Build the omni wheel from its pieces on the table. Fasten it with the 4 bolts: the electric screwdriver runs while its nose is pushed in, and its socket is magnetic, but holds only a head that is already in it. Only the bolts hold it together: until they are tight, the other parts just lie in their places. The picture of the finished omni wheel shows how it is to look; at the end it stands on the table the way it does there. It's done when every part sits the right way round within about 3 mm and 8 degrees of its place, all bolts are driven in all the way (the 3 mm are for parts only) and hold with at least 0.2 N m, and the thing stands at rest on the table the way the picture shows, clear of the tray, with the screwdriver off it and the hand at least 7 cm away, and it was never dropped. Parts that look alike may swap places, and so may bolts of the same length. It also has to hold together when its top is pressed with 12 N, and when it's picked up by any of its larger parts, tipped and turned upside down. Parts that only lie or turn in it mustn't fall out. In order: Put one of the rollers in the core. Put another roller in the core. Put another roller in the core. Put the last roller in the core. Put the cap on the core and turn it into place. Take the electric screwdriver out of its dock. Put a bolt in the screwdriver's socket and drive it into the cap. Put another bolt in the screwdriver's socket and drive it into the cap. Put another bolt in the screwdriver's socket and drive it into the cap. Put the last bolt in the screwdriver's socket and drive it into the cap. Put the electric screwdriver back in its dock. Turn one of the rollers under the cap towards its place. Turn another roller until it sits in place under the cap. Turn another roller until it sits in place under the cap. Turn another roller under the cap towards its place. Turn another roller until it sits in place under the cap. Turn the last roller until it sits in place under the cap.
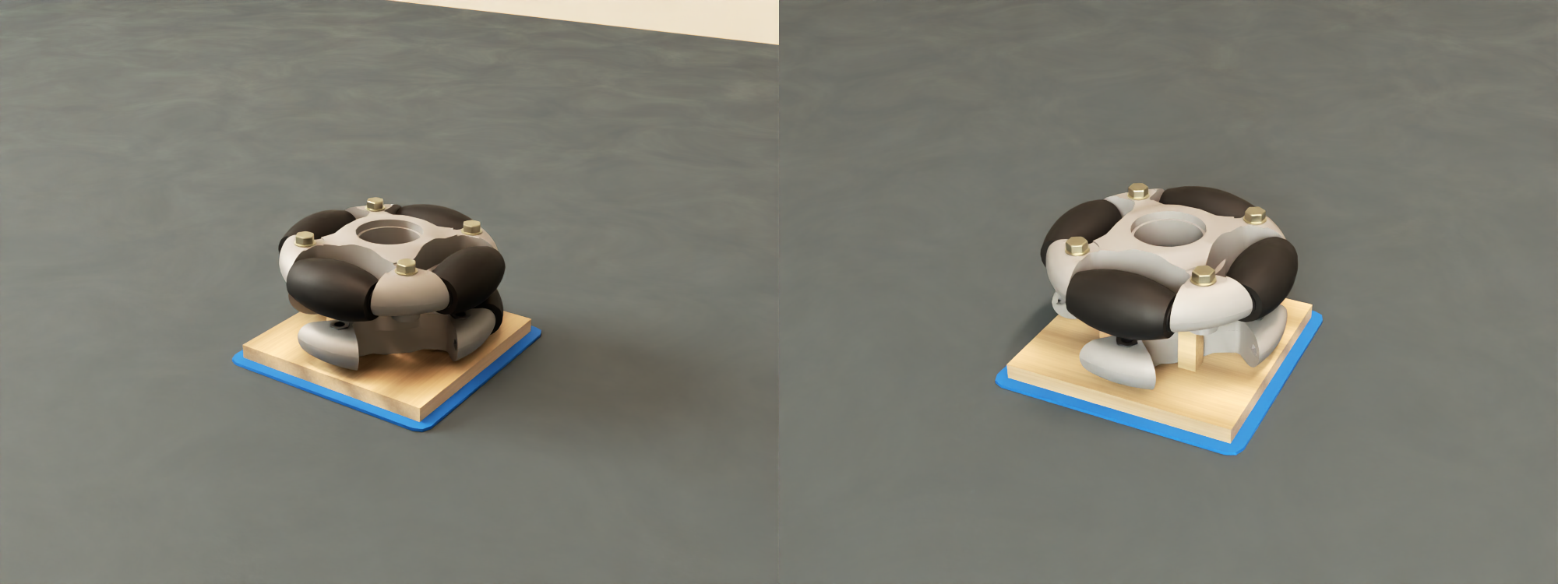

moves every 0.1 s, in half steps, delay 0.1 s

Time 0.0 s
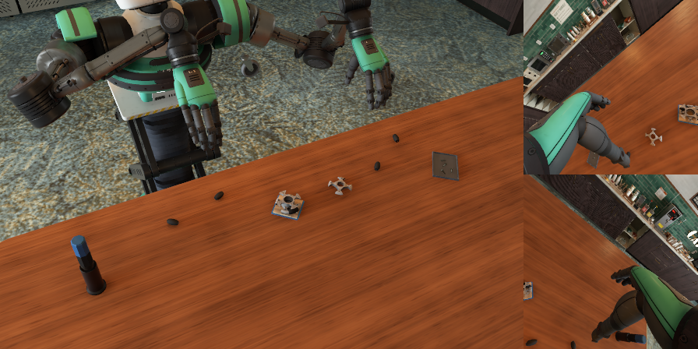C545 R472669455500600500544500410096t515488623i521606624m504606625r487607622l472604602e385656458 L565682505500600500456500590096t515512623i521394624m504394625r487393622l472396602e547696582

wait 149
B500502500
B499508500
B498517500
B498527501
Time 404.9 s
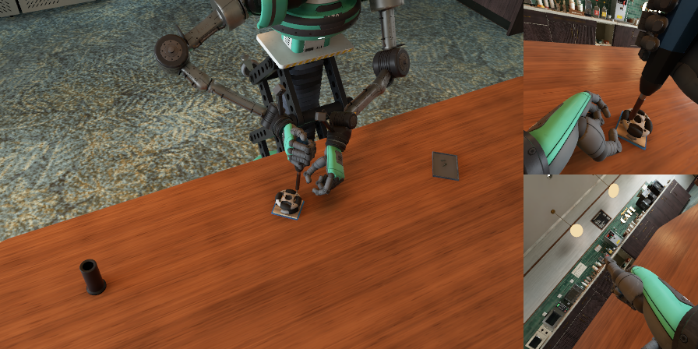C545 R542707480589494456455490411000t565595580i522546578m505544576r489541574l471552577e440683549 L537753488435571473462499592013t518473606i518433608m506456574r490460566l479461560e608715594

hold
hold
hold
hold
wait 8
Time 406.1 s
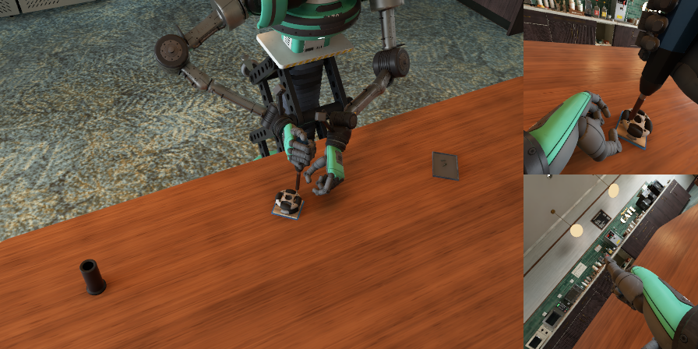C545 R542707480589494456455490411000t565595580i522546578m505544576r489541574l471552577e440683549 L537753488435571473462499592013t518473606i518433608m506456574r490460566l479461560e608715594

hold
hold
hold
hold
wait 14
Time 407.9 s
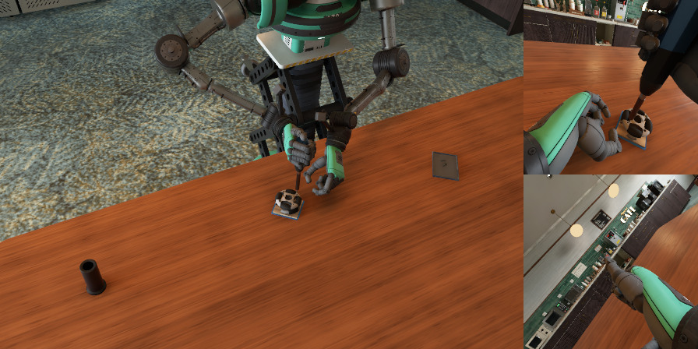C545 R542707480589494456455490411000t565595580i522546578m505544576r489541574l471552577e440683549 L537753488435571473462499592013t518473606i518433608m506456574r490460566l479461560e608715594

hold
hold
hold
hold
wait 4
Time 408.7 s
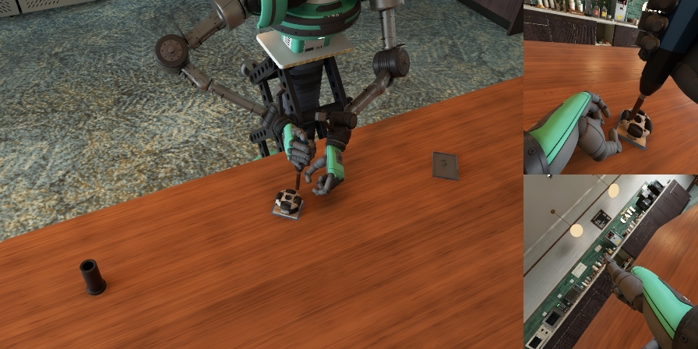C545 R542707480589494456455490411000t565595580i522546578m505544576r489541574l471552577e440683549 L537753488435571473462499592013t518473606i518433608m506456574r490460566l479461560e608715594

hold
hold
hold
hold
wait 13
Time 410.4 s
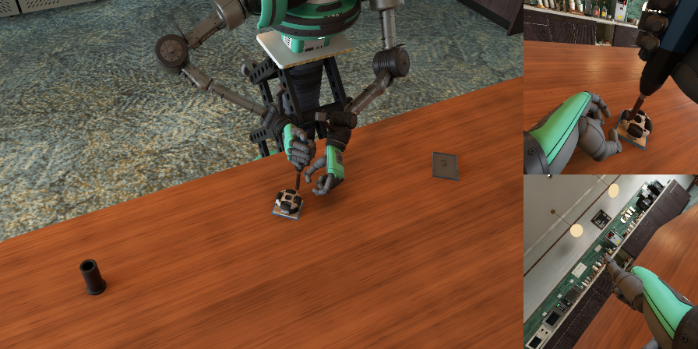C545 R542707480589494456455490411000t565595580i522546578m505544576r489541574l471552577e440683549 L537753488435571473462499592013t518473606i518433608m506456574r490460566l479461560e608715594

hold
hold
hold
hold
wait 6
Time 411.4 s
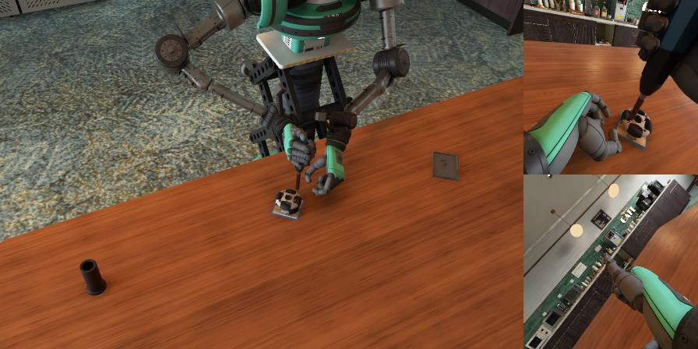C545 R542707480589494456455490411000t565595580i522546578m505544576r489541574l471552577e440683549 L537753488435571473462499592013t518473606i518433608m506456574r490460566l479461560e608715594

hold
hold
hold
hold
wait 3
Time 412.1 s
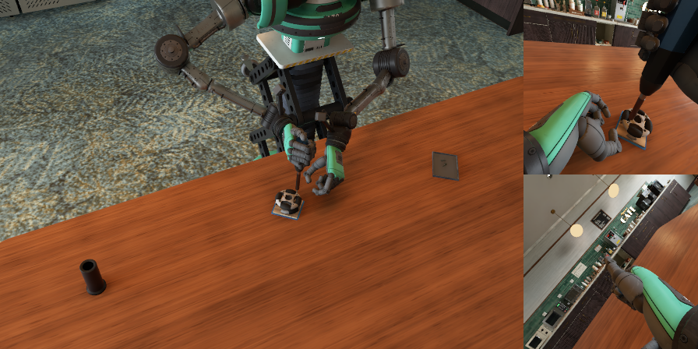C545 R542707480589494456455490411000t565595580i522546578m505544576r489541574l471552577e440683549 L537753488435571473462499592013t518473606i518433608m506456574r490460566l479461560e608715594

hold
hold
hold
hold
hold
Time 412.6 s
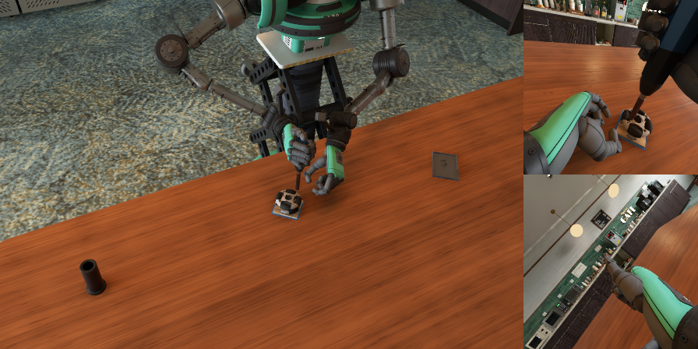C545 R542707480589494456455490411000t565595580i522546578m505544576r489541574l471552577e440683549 L537753488435571473462499592013t518473606i518433608m506456574r490460566l479461560e608715594

hold
hold
hold
hold
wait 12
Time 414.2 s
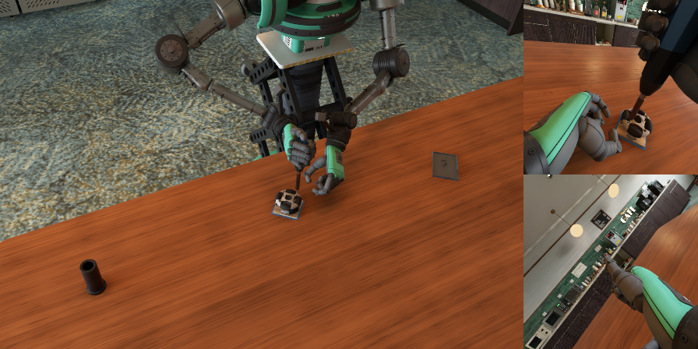C545 R542707480589494456455490411000t565595580i522546578m505544576r489541574l471552577e440683549 L537753488435571473462499592013t518473606i518433608m506456574r490460566l479461560e608715594

hold
hold
hold
hold
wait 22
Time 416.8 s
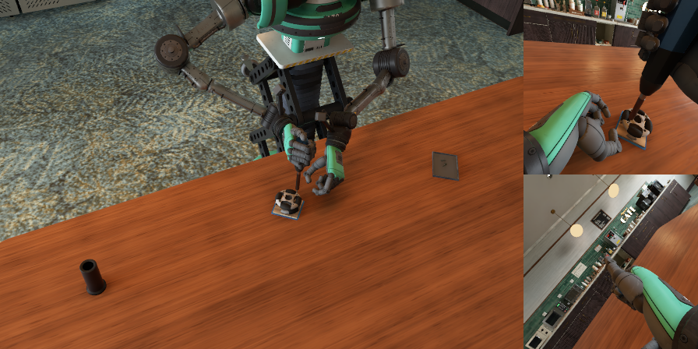C545 R542707480589494456455490411000t565595580i522546578m505544576r489541574l471552577e440683549 L537753488435571473462499592013t518473606i518433608m506456574r490460566l479461560e608715594

hold
hold
hold
hold
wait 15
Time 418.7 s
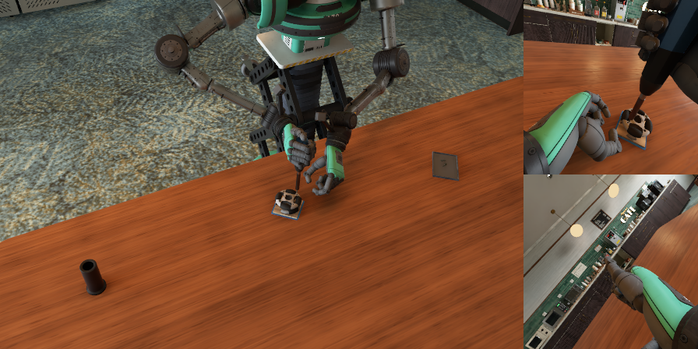C545 R542707480589494456455490411000t565595580i522546578m505544576r489541574l471552577e440683549 L537753488435571473462499592013t518473606i518433608m506456574r490460566l479461560e608715594

hold
hold
hold
hold
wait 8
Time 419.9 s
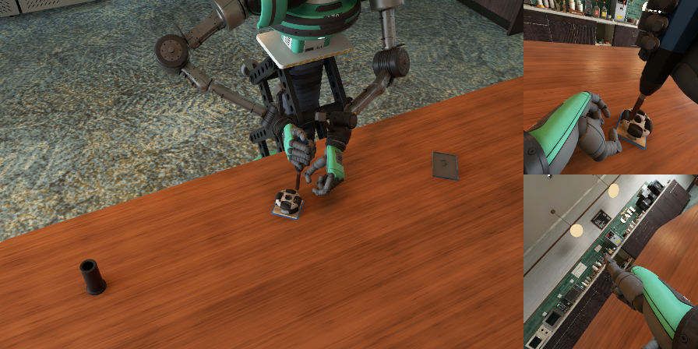C545 R542707480589494456455490411000t565595580i522546578m505544576r489541574l471552577e440683549 L537753488435571473462499592013t518473606i518433608m506456574r490460566l479461560e608715594

hold
hold
hold
hold
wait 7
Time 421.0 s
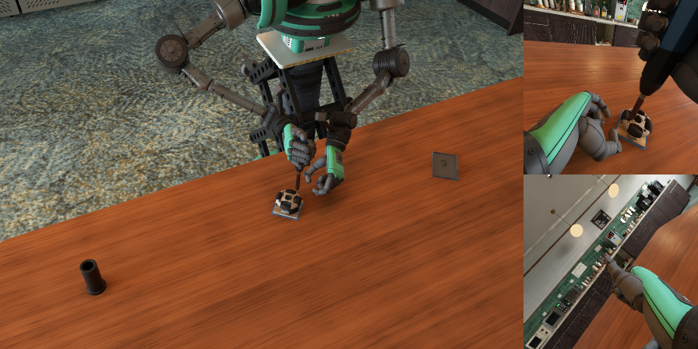C545 R542707480589494456455490411000t565595580i522546578m505544576r489541574l471552577e440683549 L537753488435571473462499592013t518473606i518433608m506456574r490460566l479461560e608715594

hold
hold
hold
hold
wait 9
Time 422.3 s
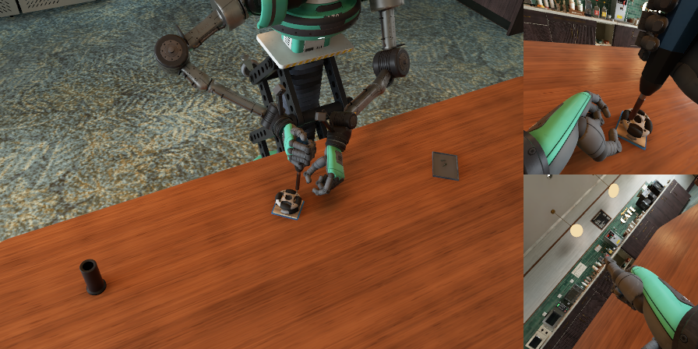C545 R542707480589494456455490411000t565595580i522546578m505544576r489541574l471552577e440683549 L537753488435571473462499592013t518473606i518433608m506456574r490460566l479461560e608715594

hold
hold
hold
hold
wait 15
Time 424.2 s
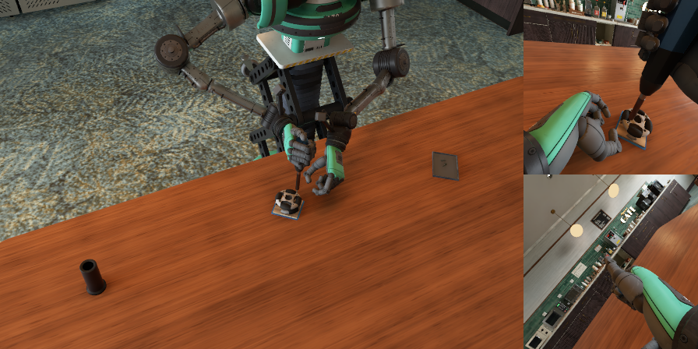C545 R542707480589494456455490411000t565595580i522546578m505544576r489541574l471552577e440683549 L537753488435571473462499592013t518473606i518433608m506456574r490460566l479461560e608715594

hold
hold
hold
hold
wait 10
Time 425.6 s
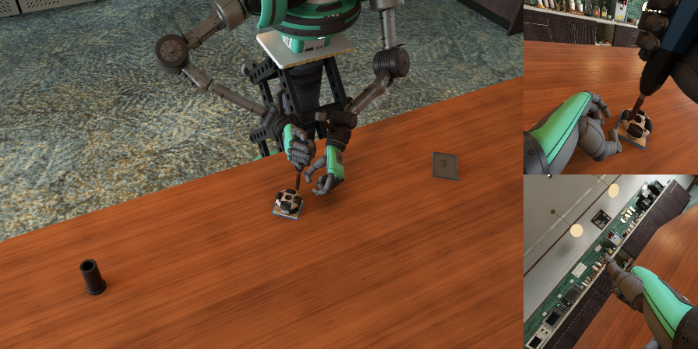C545 R542707480589494456455490411000t565595580i522546578m505544576r489541574l471552577e440683549 L537753488435571473462499592013t518473606i518433608m506456574r490460566l479461560e608715594

hold
hold
hold
hold
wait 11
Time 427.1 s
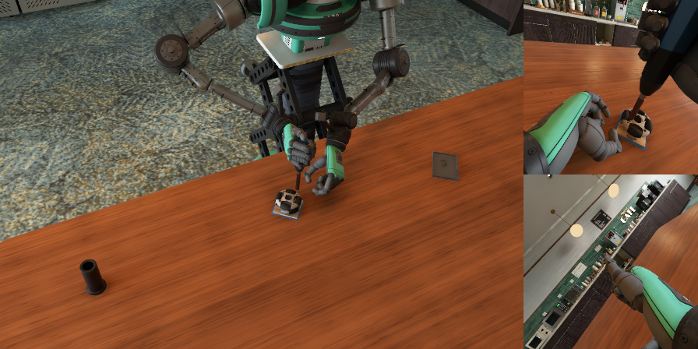C545 R542707480589494456455490411000t565595580i522546578m505544576r489541574l471552577e440683549 L537753488435571473462499592013t518473606i518433608m506456574r490460566l479461560e608715594

hold
hold
hold
hold
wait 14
